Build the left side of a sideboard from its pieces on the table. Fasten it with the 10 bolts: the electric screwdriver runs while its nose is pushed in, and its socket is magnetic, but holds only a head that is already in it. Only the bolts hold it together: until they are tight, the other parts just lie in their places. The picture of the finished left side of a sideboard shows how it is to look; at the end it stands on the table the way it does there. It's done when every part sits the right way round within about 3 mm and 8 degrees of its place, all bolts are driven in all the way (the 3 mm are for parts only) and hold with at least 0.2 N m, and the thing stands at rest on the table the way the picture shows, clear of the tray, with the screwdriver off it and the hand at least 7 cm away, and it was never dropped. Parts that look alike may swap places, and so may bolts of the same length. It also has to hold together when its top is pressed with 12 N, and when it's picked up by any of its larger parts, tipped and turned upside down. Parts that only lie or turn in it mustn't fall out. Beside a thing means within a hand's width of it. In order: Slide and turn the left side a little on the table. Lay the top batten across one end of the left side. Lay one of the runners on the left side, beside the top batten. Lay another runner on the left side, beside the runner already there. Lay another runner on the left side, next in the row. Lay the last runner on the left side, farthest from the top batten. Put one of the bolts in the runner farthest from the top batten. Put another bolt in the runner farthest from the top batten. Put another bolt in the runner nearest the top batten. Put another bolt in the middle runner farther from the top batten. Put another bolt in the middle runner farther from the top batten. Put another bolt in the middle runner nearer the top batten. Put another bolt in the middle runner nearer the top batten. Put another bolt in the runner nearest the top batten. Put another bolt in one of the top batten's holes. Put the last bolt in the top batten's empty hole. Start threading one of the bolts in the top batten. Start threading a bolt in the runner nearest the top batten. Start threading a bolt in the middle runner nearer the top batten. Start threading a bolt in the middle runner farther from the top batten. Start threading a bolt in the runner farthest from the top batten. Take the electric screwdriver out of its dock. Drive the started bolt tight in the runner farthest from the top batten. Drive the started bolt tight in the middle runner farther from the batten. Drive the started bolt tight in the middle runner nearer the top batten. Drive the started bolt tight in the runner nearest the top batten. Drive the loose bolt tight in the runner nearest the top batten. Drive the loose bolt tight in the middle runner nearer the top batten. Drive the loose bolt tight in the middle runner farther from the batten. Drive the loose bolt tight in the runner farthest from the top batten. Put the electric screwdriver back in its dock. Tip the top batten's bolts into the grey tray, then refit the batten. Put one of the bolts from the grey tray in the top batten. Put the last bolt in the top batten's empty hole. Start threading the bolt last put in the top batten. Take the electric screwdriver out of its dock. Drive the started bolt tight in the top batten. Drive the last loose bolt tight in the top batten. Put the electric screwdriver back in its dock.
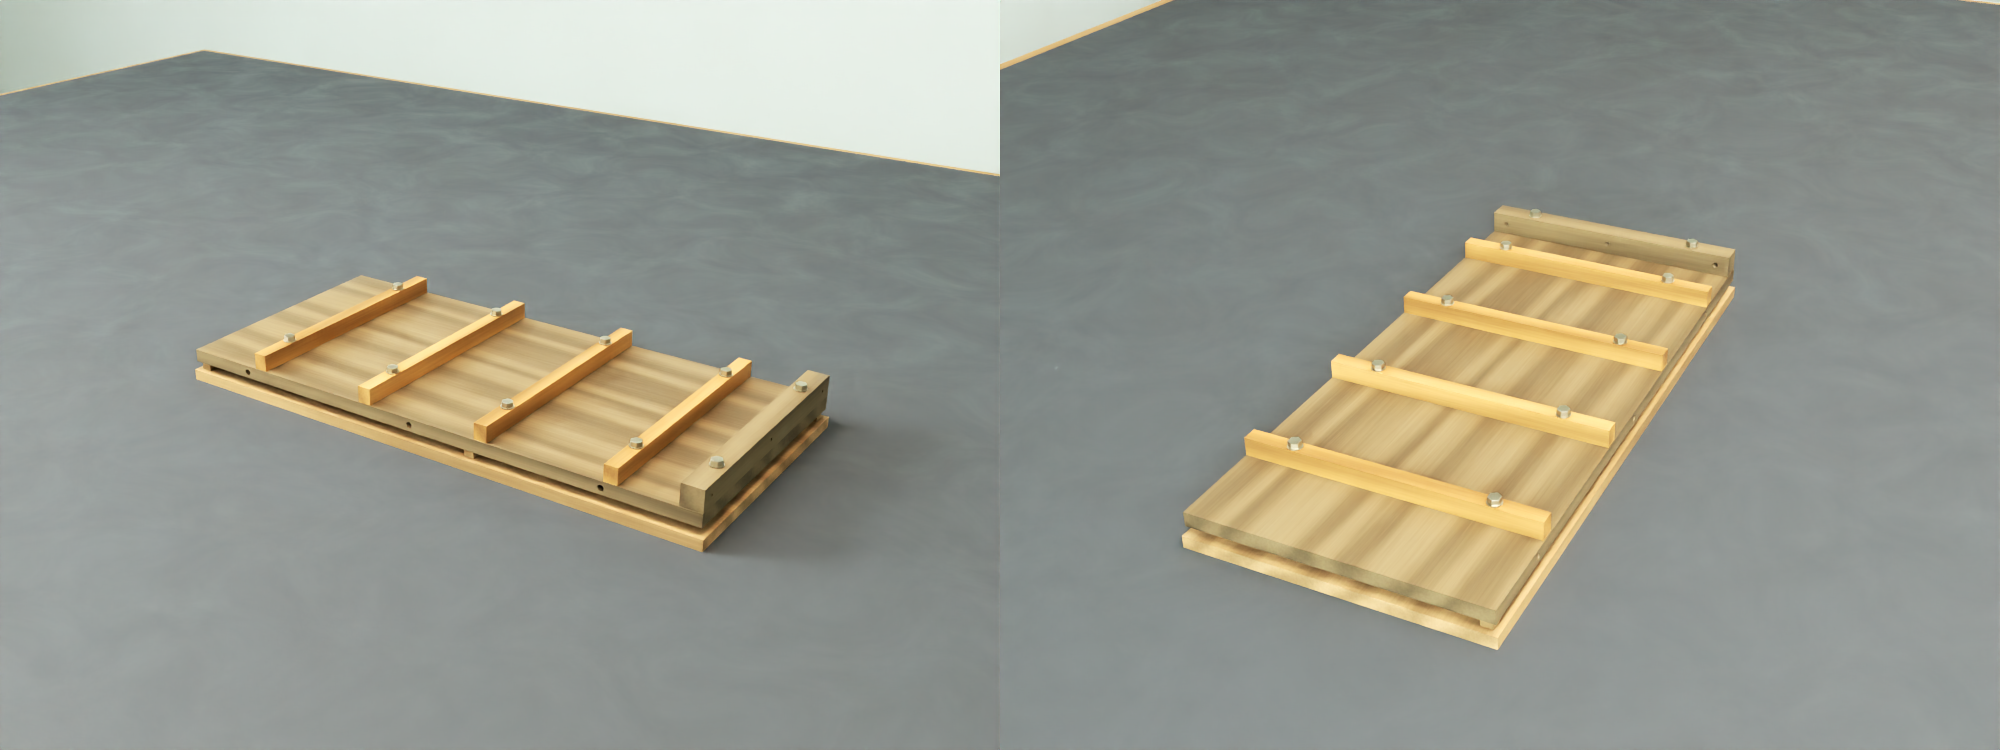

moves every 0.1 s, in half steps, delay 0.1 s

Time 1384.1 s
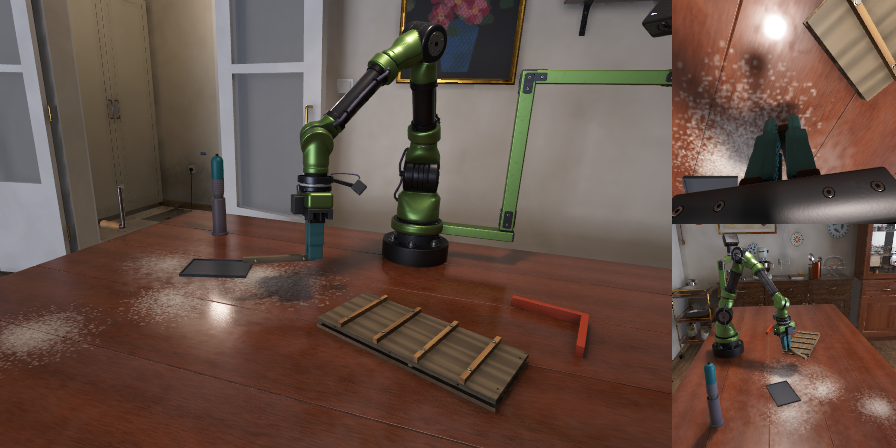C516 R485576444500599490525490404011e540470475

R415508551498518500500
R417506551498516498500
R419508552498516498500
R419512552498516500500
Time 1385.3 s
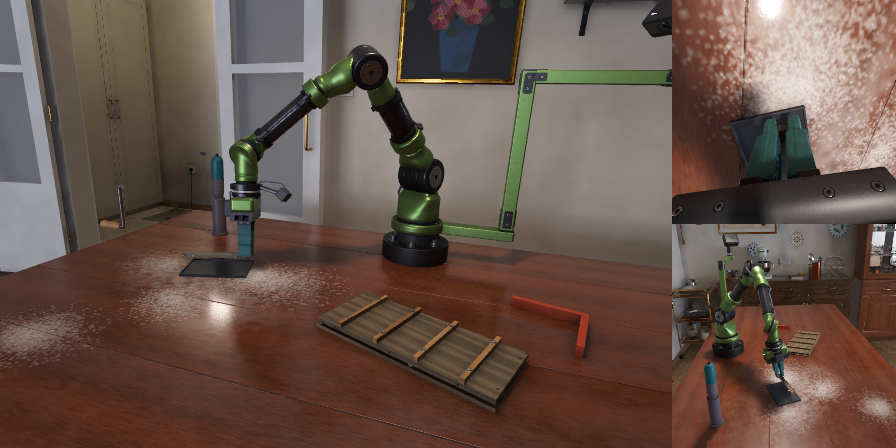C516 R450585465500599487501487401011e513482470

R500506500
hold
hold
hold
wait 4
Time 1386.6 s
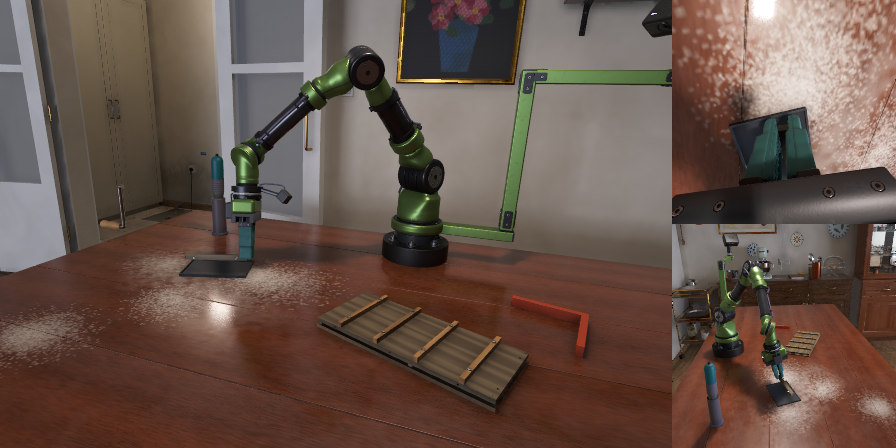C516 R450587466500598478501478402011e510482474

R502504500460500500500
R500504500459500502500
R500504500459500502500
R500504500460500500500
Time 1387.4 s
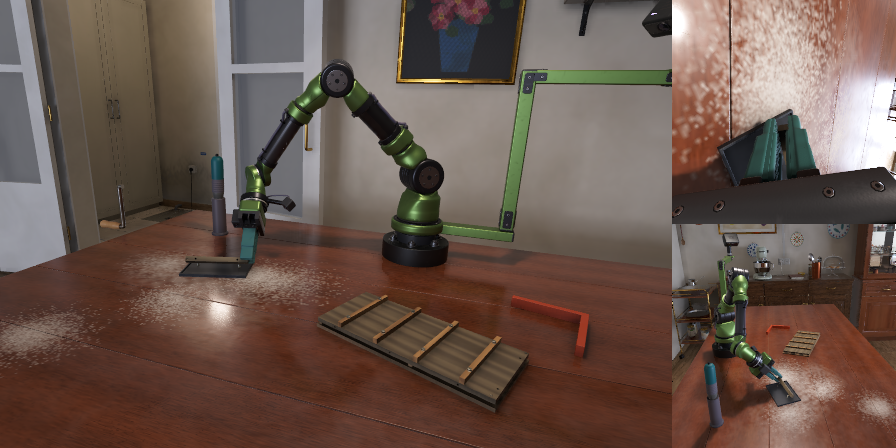C516 R450588466500570428501428430011e496489491

R498500500476500500500e475528506
R500500500478500500500e477526506
R502500500480500499500
R502500500484500499500e485520508
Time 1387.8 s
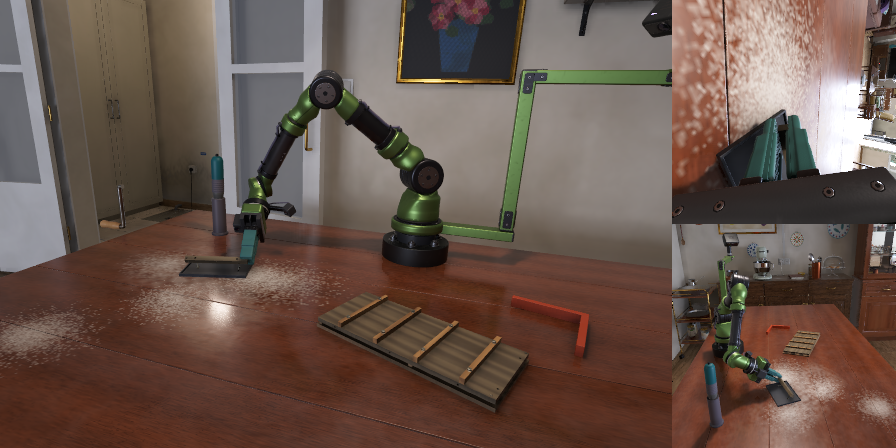C516 R450588466500555417501417445011e491495493

R500500500490500500500
Re495508493
hold
R500500498
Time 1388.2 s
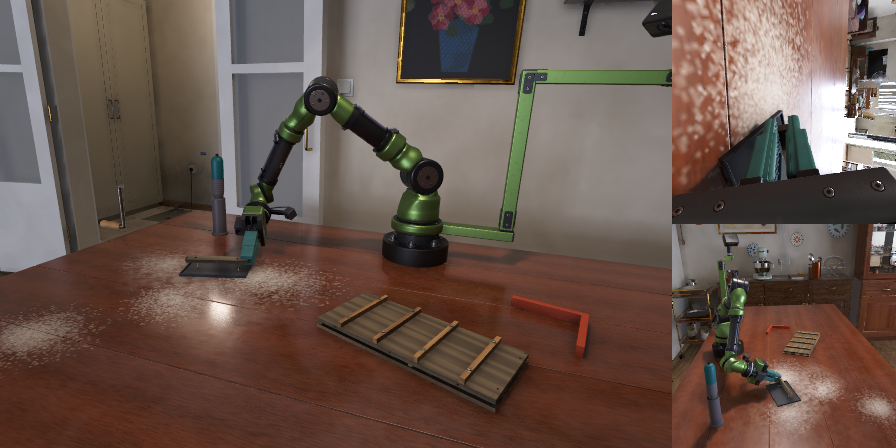C516 R450588466500550413501413450011e490497492

R500500498502500500500e502500488
R501500496504500501500
R501500494508500499500
R499500494510500500500
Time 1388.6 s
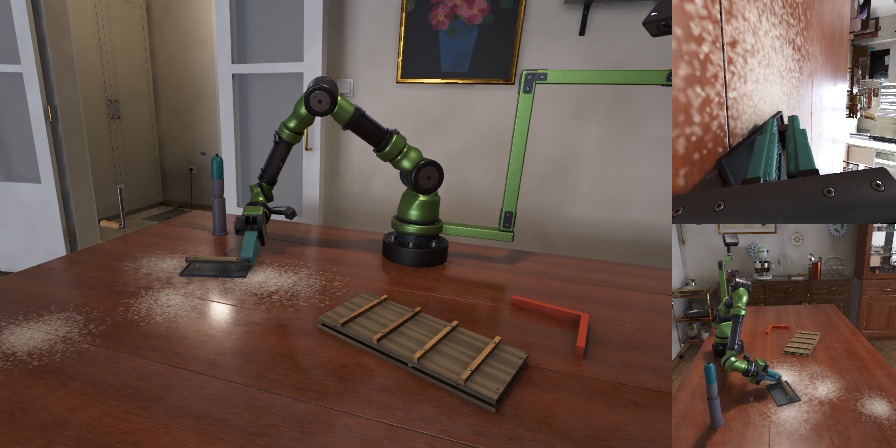C516 R450588465500552414501414448011e491496489

R499500492512500500500
R499500492512500500500
R499500492512500500500
R500500490512500500500
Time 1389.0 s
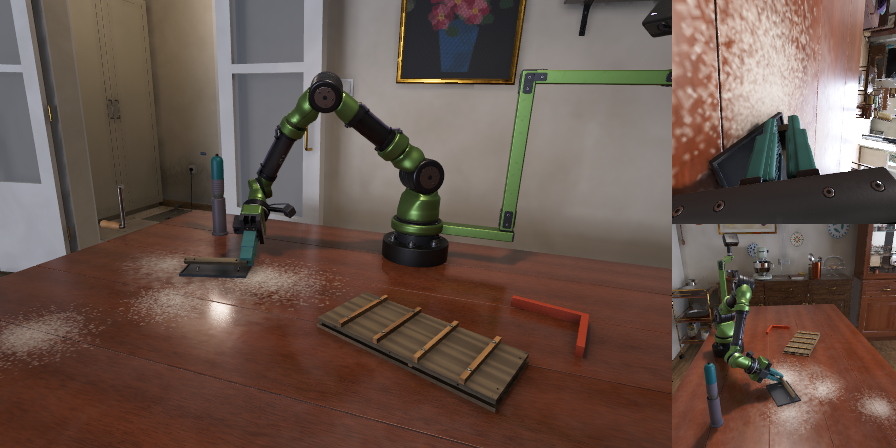C516 R450588463500559419501419441011e494494485

R502500490512500500500
R502500490514500500500
R500498490514500500500
R500500490512500500500
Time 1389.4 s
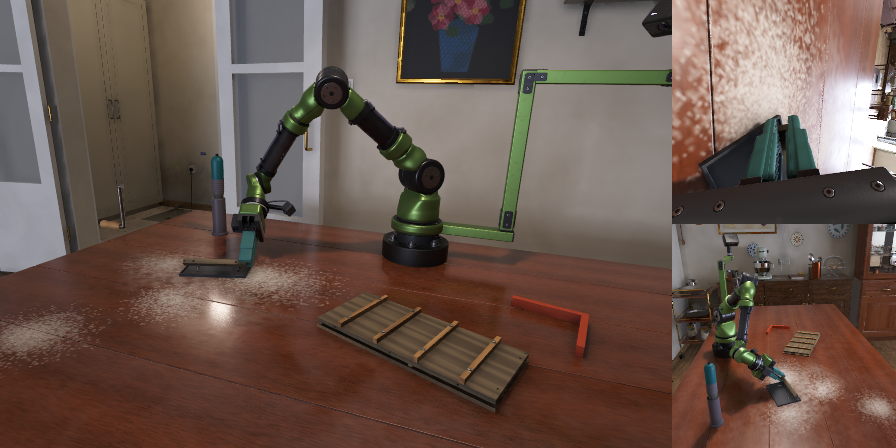C516 R450588461500567426501426433011e497491480

R500500490512500500500
R500500490510500500500
R499500494508500499500
R500500498
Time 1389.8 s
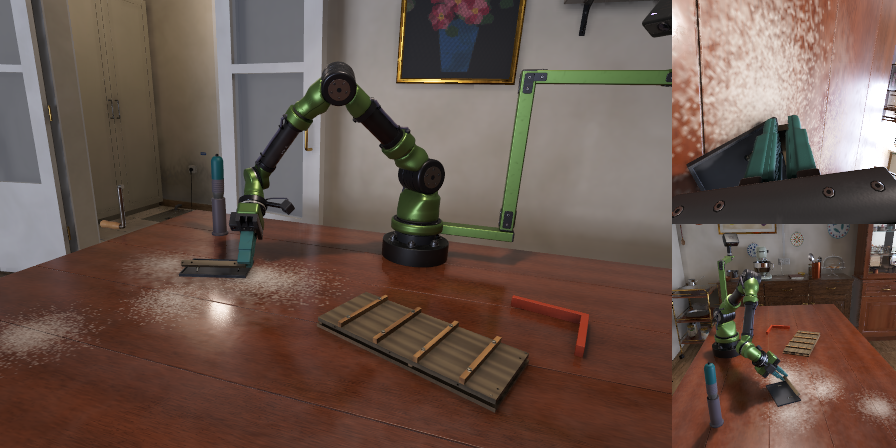C516 R450588459500573432501432427011e500490476

R500500498502500500500
hold
hold
hold
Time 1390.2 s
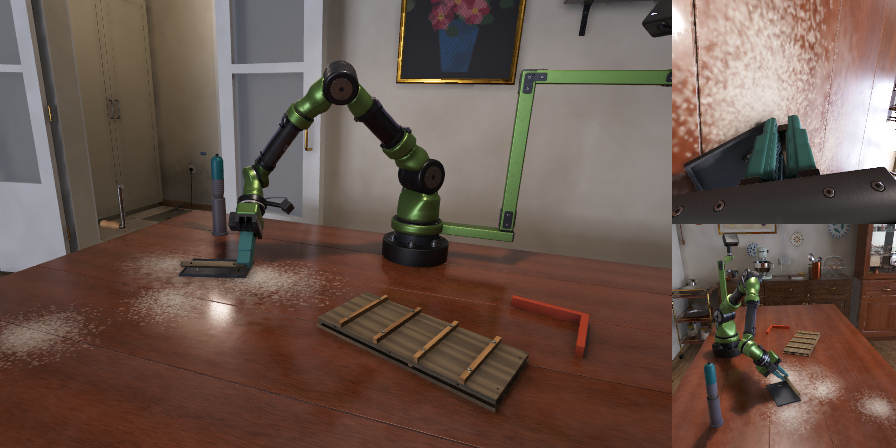C516 R450588459500574433501433426011e500490476

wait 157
R500496500
R500492500
R502482498502500500500e511492494
R506472499504498501500
R521470493510496504500
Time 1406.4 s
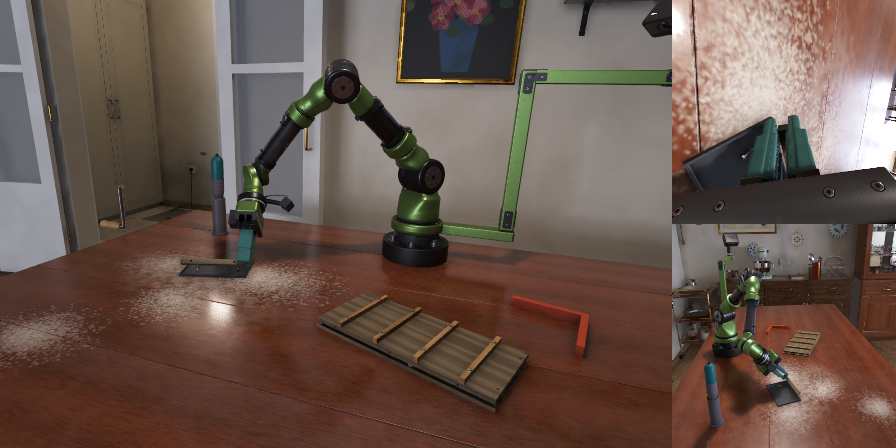C516 R451585459500575434501434425011e503488475

R539470484519496509500
R559474475528492513500
R576482468538488514500
R589488464546486514500e620448497
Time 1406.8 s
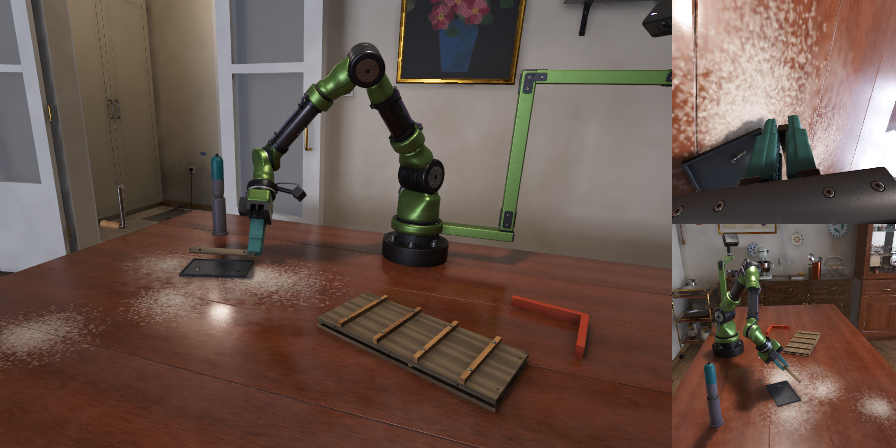C516 R461579455497585447510448415011e522476472

R593488462548486514500e612452520
R591488462548486514500e595464529
R590488458547484512500e576478520
R586488455545484509500
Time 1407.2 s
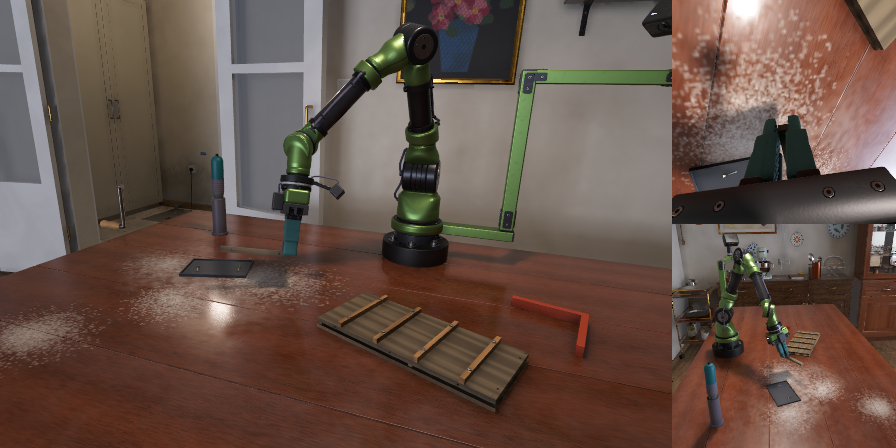C516 R481577446490598480524483404011e544468476

R586486459547486510500
R588486459547486510500
R590490458547484510500
R590496460543484511500
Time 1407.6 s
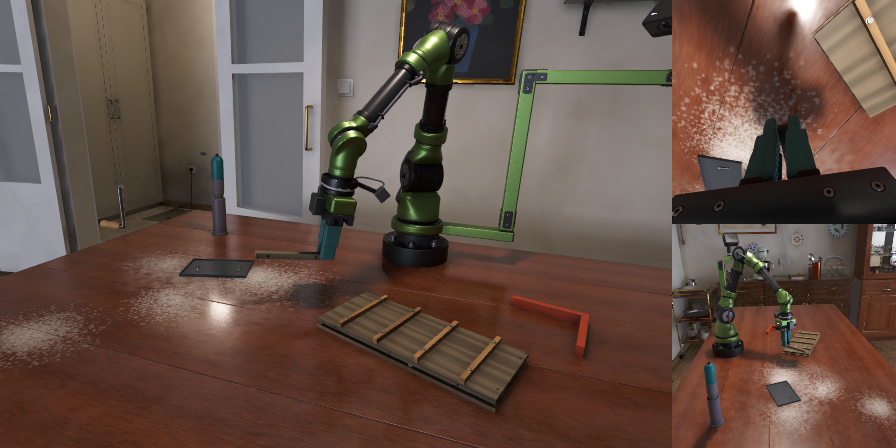C516 R500574437482598513535519408011e559471468

R589500462537484512500
R591504464532482513500
R595508465528482517500
R595512463525482518500e553536472
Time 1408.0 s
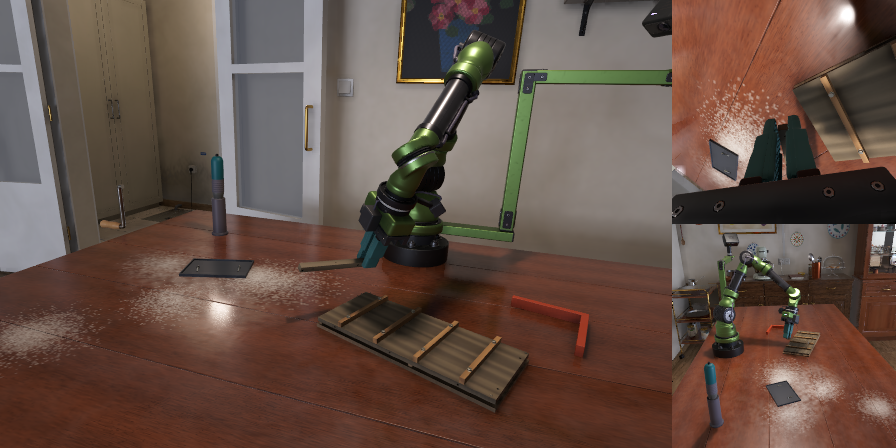C516 R520574428469588536542547422011e574479461

R591514462525482518500e538538468
R589514462526482516500e536546463
R591512462528482517500e535552459
R589512462528484517500
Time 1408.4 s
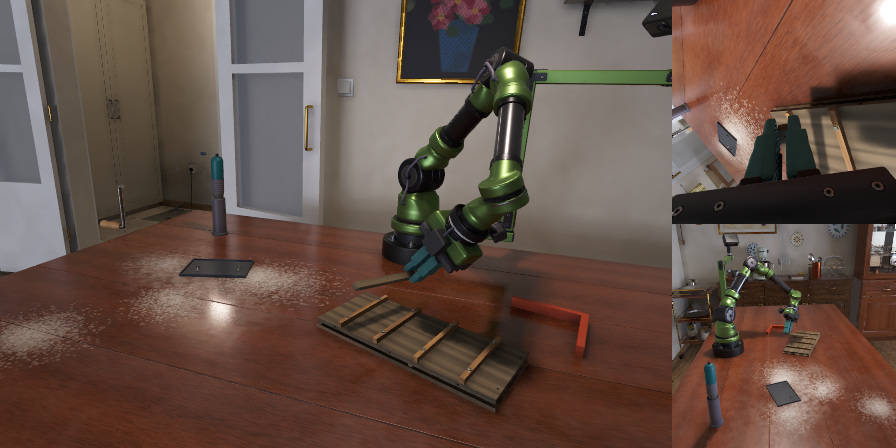C516 R541576420451574547544567440011e583489453

R587512461528486517500e534572455
R585514463528486515500
R576518468526488514500
R558522477518492511500
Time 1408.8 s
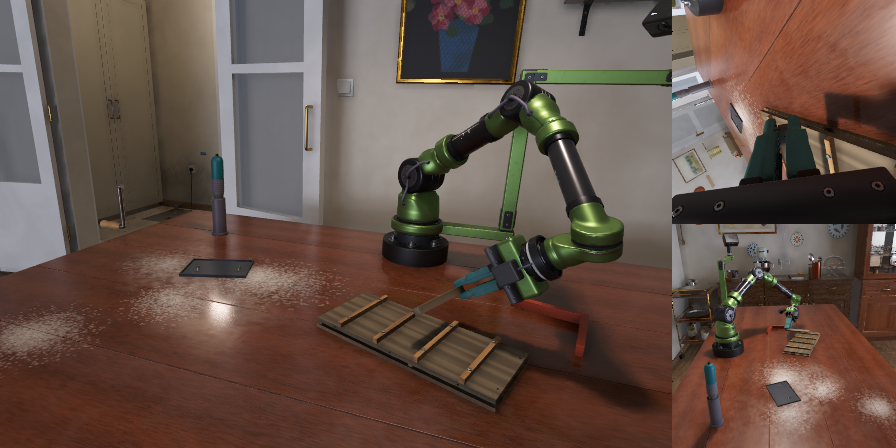C516 R560579411437556554540583460011e591506444

R537526486513496506500
R520528491
R507526497502500500500
R500520500
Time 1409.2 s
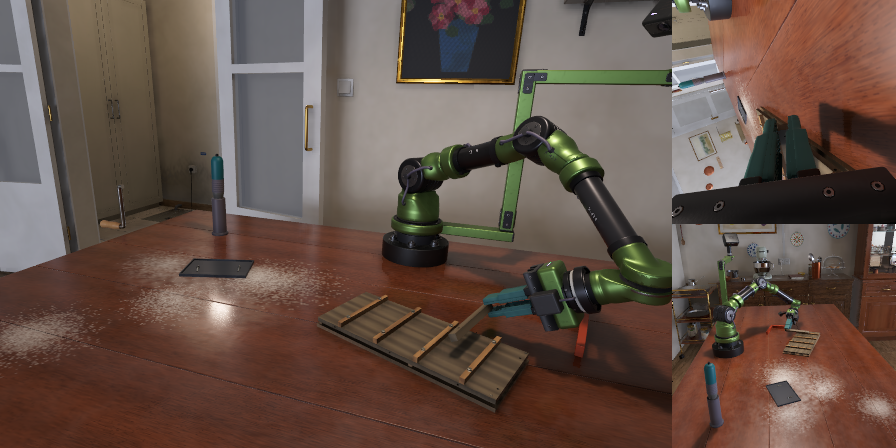C516 R568585409433548557537587469011e594517441

R498514500
R498510500
R500504500
hold
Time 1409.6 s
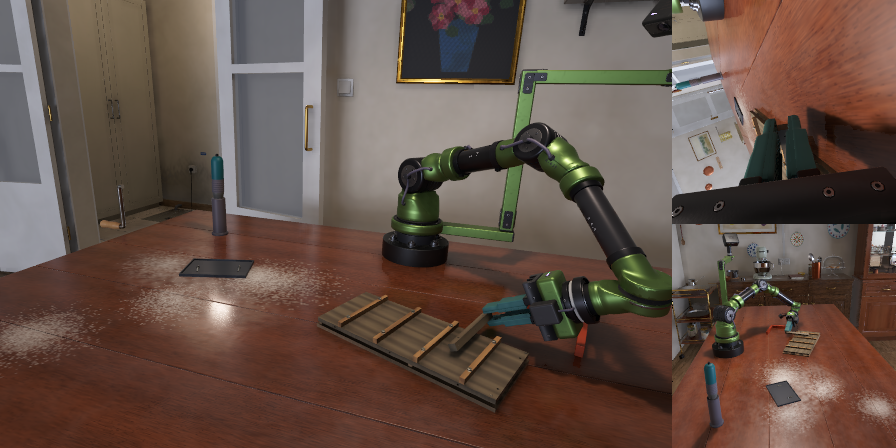C516 R567588409433548557537587469011e594518440

hold
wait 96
R500504500
R500506500
R500508500
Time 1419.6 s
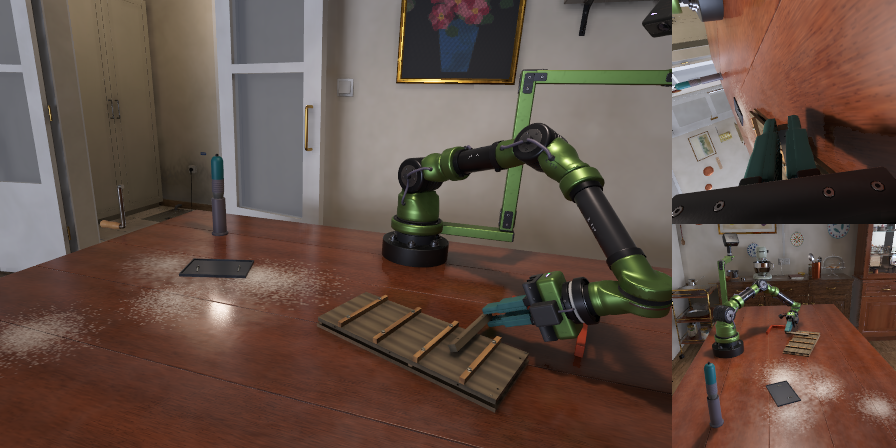C516 R567588409433549557537587469011e594518440

R500506500
hold
hold
hold
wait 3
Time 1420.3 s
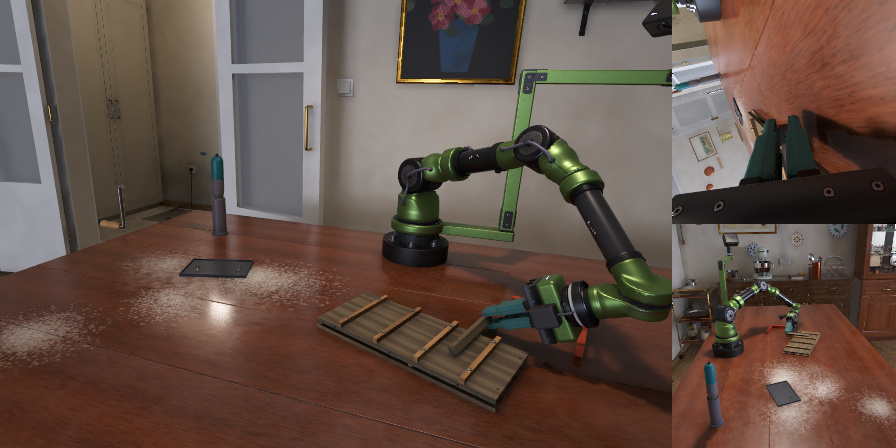C516 R567589408433548557536588468011e594519440

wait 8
R500502500502498498514
R500502500502498498510
R500502500500500500500
hold
hold
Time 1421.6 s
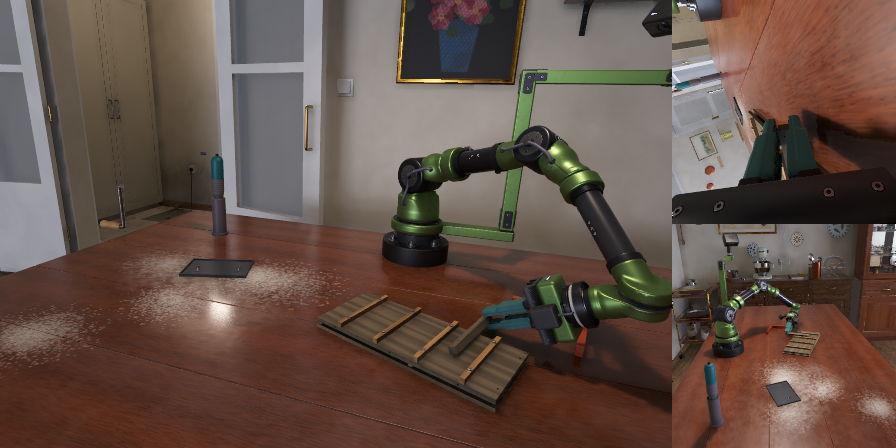C516 R567589409433548557536588469021e594519440

hold
hold
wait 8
R500500500500500498500
R500502500495500493500
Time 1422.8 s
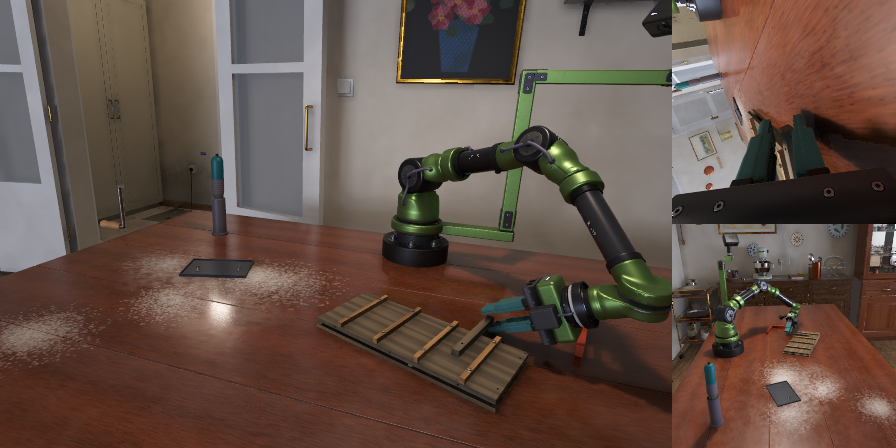C516 R567589409433548557537587469021e594519440

R500502500490500488500
R500504500483500479500
R500506502474500472506
R502506502469500465500
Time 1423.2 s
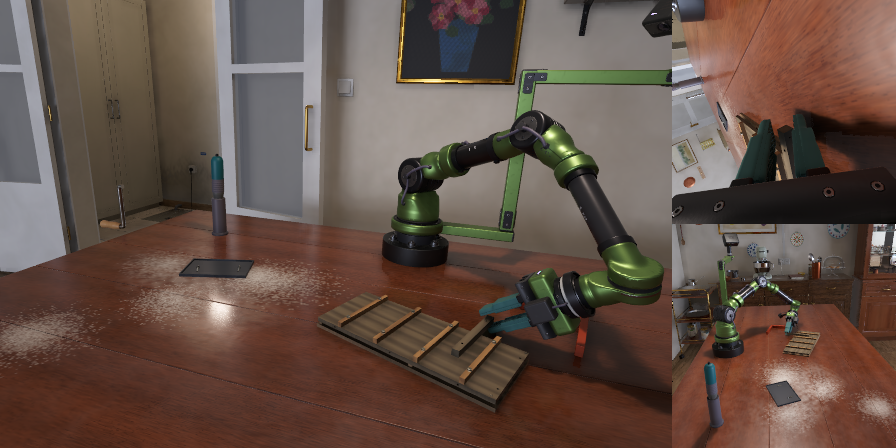C516 R567590409442565549549576458021e591508443

R502504500466500460500
R502502498464500460500
R504500499464500460500
R503498496464500460500
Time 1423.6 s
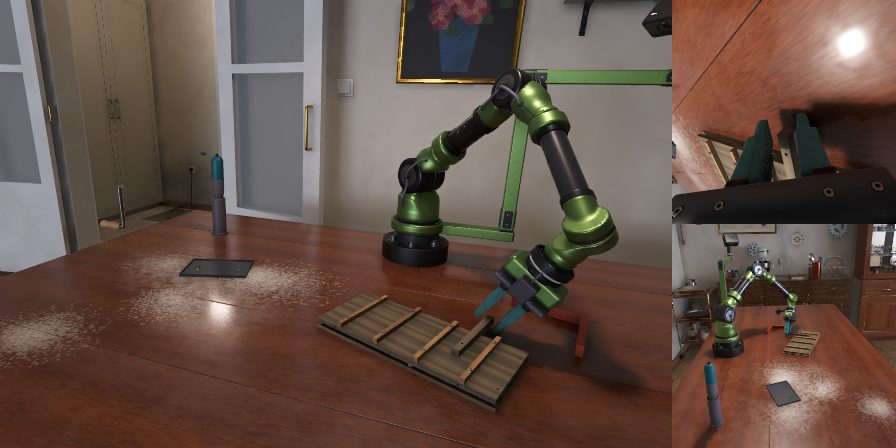C516 R568591409466589529568545442027e581489451

R501494494464500460500
R497492491468500462500
R490492484473498469500
R480494474479498478500
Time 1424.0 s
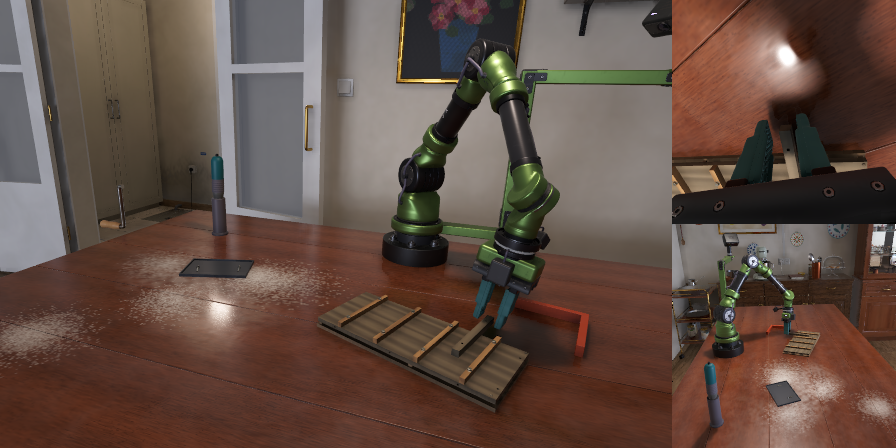C516 R567590407493600505576509436027e569478460

R471496467488500486500
R468500462495500493500
R469504465498500498500
R478506474
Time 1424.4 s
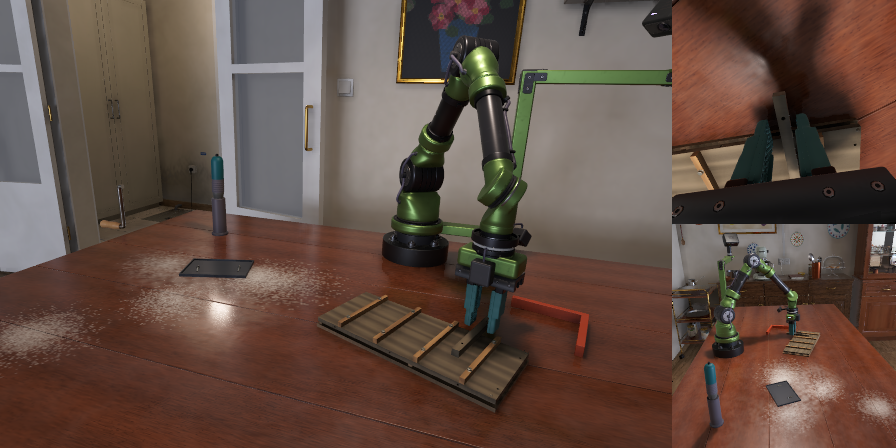C516 R561589399499600500577500436027e563479457

R486506484
R493504493
R498504498
hold
